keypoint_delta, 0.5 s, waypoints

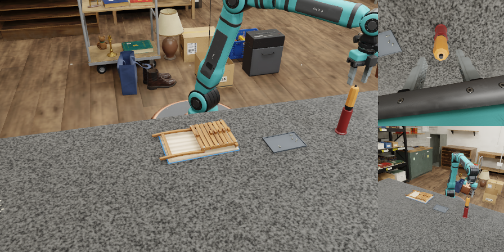R 642 613 1149, 0 100 -1, 96 0 28, 52. Base. Camera 855, 0 58 81, 100 0 0

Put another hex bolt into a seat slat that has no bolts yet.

R421468477532500501466500500 B500500500
